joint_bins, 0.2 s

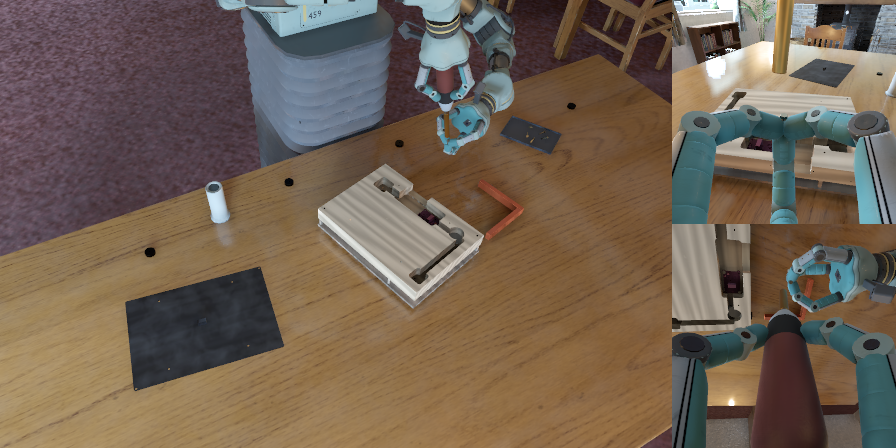R joints 116 9 -102 76 -84 91 134, 526 51 351, 1 25 -97, 15 96 25, 26, tips 0 -22 145, 21 11 146, -14 8 143. L joints 29 48 -45 106 -56 29 -145, 512 95 180, 41 -91 -4, -78 -38 50, 0, tips 0 7 132, 7 -4 132, -6 -4 132. Torso joints 349. Base. Camera 1208 -554 1002, -56 30 -77, 45 89 1

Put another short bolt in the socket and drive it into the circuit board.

132 103 118 103 127 148 116 20 128 128 128 128 128 128 128 128 128 128 128 128 128 128 128 128 0 128 128 128 128 128 128 128 128 128 128 128 128 128
